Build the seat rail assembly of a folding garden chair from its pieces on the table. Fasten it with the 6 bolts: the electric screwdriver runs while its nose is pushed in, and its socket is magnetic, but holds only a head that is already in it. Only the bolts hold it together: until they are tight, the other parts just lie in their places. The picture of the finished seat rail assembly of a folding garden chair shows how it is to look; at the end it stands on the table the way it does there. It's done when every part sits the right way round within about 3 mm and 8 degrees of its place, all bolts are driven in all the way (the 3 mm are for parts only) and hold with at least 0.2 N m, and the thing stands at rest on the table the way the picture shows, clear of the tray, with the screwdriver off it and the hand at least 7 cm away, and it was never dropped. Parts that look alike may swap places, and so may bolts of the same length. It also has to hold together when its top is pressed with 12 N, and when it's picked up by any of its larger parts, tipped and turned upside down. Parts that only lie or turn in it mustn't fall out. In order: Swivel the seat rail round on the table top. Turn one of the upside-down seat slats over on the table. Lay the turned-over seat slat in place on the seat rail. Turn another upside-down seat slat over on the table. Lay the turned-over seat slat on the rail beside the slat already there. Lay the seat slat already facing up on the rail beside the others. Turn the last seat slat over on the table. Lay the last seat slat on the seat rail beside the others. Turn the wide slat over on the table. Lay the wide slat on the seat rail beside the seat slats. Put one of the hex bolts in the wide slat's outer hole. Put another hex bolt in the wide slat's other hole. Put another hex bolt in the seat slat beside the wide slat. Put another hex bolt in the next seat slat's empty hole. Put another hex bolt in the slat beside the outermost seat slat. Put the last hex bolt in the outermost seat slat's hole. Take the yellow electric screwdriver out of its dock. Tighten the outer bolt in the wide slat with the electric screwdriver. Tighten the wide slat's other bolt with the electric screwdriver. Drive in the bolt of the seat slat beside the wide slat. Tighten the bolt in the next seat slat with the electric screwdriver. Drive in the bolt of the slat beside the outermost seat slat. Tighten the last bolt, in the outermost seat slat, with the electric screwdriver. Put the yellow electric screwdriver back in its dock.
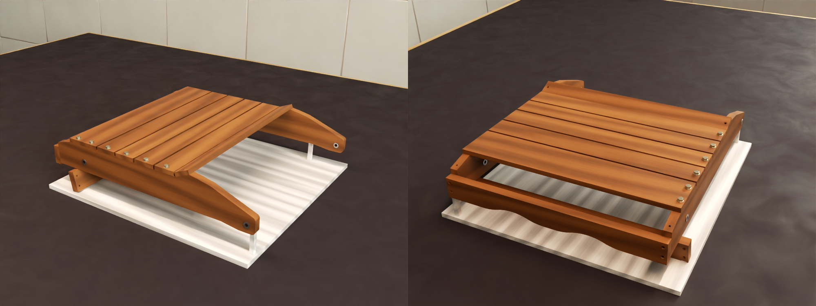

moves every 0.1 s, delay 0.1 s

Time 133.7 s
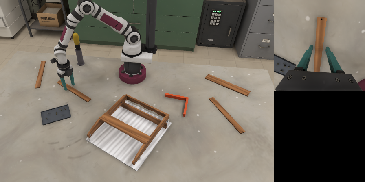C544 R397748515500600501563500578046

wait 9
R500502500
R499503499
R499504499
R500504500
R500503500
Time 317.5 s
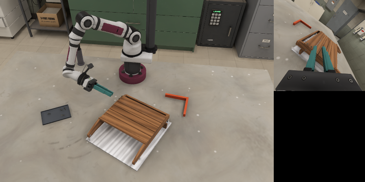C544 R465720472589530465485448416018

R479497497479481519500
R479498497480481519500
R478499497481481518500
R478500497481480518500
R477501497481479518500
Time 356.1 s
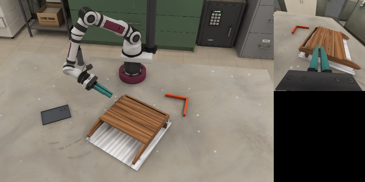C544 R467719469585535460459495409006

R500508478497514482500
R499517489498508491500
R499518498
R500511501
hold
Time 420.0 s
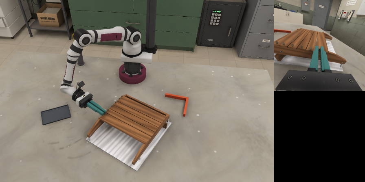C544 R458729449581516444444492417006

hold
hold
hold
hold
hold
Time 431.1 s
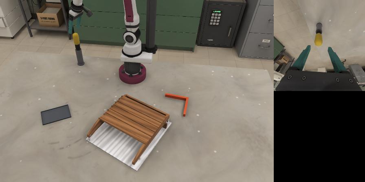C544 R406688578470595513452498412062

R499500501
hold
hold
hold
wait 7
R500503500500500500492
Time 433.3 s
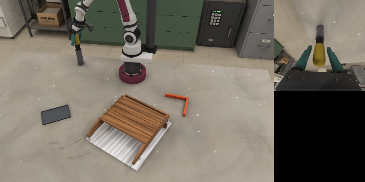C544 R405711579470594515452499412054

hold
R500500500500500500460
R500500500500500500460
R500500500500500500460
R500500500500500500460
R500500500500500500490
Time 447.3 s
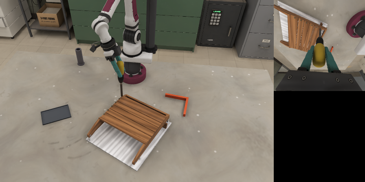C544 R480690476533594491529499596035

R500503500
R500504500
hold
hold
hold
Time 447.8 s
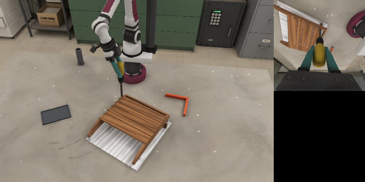C544 R480691476533594491529499596035

hold
hold
R501503500
hold
hold
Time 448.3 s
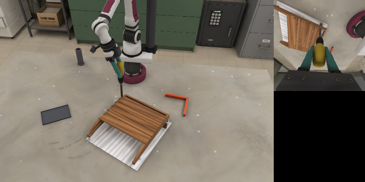C544 R480691476532594491529499596035

R500502500
hold
hold
R500503500
hold
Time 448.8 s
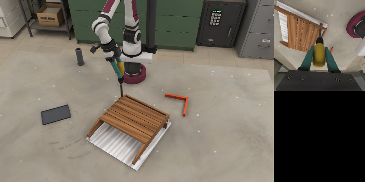C544 R480691476533594491529499596035

hold
hold
hold
hold
hold
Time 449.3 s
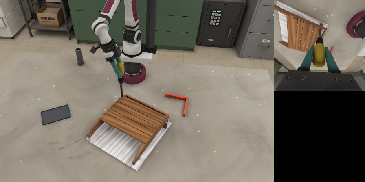C544 R480692476533594491529499596035

hold
hold
hold
R501503500
hold
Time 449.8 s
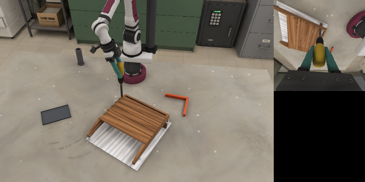C544 R480692476533594491529499596035

hold
R500501500
R500502500
hold
hold
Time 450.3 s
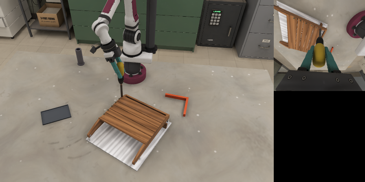C544 R480692476533594491529499596035

hold
R500503500
hold
hold
hold
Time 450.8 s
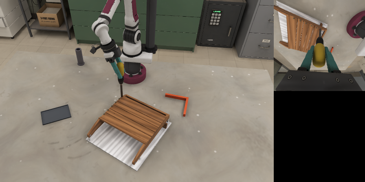C544 R480692476533594491529499596035

hold
hold
R501503500
hold
hold
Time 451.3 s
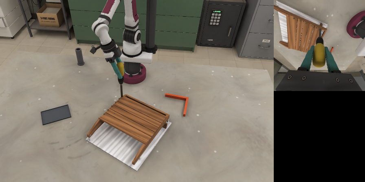C544 R480692476533594491529499596035

R500502500
hold
R500503500
hold
hold
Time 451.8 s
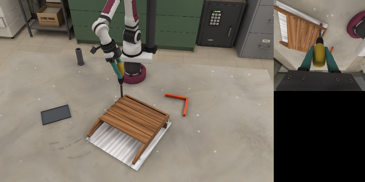C544 R480692476533594491529499596035

hold
hold
hold
hold
hold
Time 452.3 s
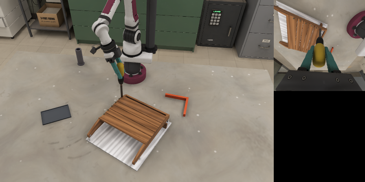C544 R480692476533594491529499596035

R500503500
hold
R500503500
hold
R501503500
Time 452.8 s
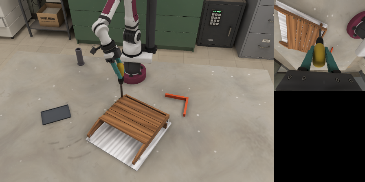C544 R480693476533594491529499596035

hold
R500503500
hold
hold
R501504500
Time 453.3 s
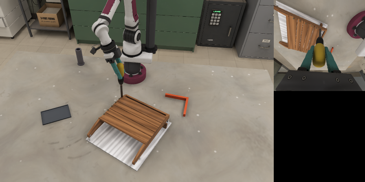C544 R480693476533594491529499596035

hold
hold
hold
hold
hold
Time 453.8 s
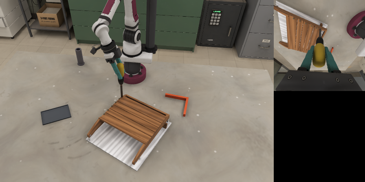C544 R480693476532594491529499596035

hold
hold
hold
hold
hold
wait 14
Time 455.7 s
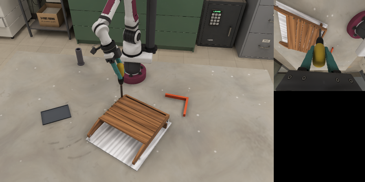C544 R480693476532594491529499596035

hold
hold
hold
hold
hold
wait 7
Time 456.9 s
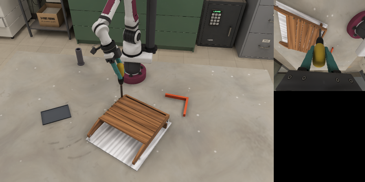C544 R480693476532594491529499596035

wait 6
R500503500
R500502500500498500500
R500499501500495500500
R501496501500495501500
R501494500
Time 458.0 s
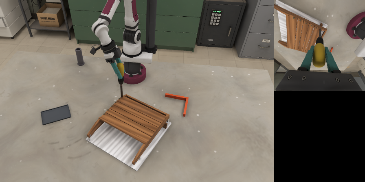C544 R480692476533594492526499597035

R499493498
R497491496
R494493492
R491495487
R492497489
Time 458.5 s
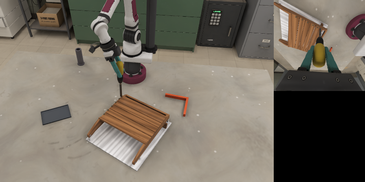C544 R479689474532594493524499597035

R496499495499500500500
hold
hold
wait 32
R500500500
R500503500
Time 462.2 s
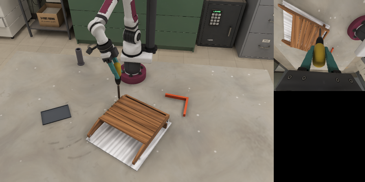C544 R477689471532594493524499597035

R500504500
R500503500
R500502500
R500503500
R500503500
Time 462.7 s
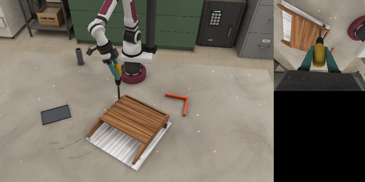C544 R477691471533594493524499597035

R500503500
R500503500
hold
hold
hold
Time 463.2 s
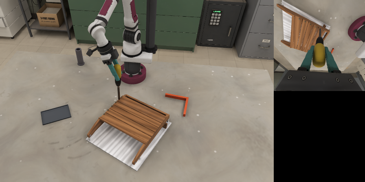C544 R477691471532594492524499597035

hold
hold
hold
hold
hold
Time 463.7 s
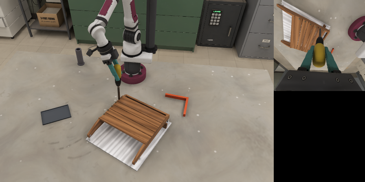C544 R477691471532594492524499597035

R500503500
hold
R500501501
R500501501
hold
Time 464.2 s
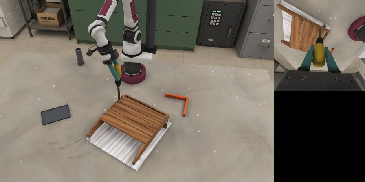C544 R477691471533594492524500597035

R501503500
hold
R500502500
hold
hold
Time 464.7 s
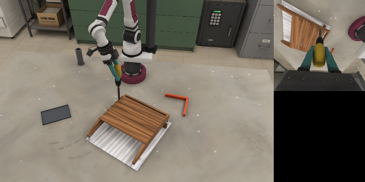C544 R477691471532594492524500597035

hold
hold
hold
R500503501
hold
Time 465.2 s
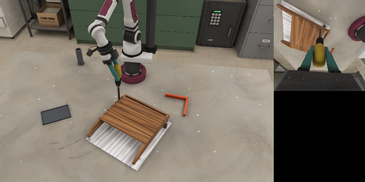C544 R477691471532594493524499597035

hold
hold
hold
hold
hold
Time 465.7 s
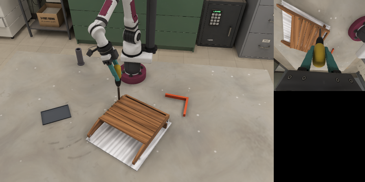C544 R477692471533594492524500597035

hold
R500503500
hold
R500502500
hold
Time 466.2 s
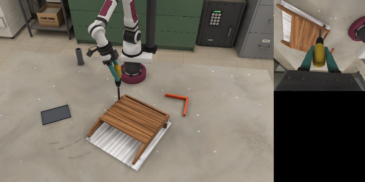C544 R477692471533594492524500597035

hold
hold
hold
R501503500
hold
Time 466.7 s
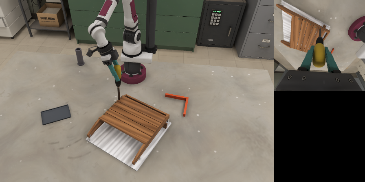C544 R477692471533594492524500597035

R500502500
hold
hold
hold
hold
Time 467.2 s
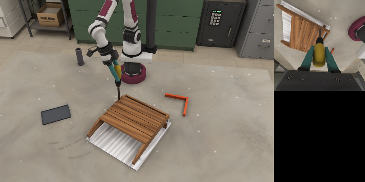C544 R477692471532594493524499597035

hold
hold
hold
hold
hold
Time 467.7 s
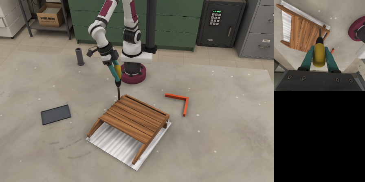C544 R477692471532594493524499597035

R500503501
hold
R500503500
hold
R500504500
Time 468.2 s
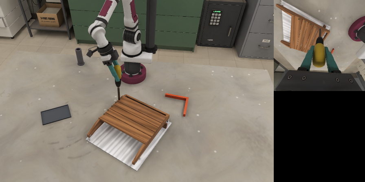C544 R477693471532594492524500597035

hold
hold
hold
hold
R501504500
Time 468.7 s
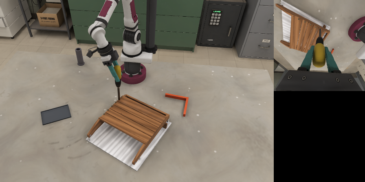C544 R477693471533594493524499597035

hold
hold
hold
R500503501
hold
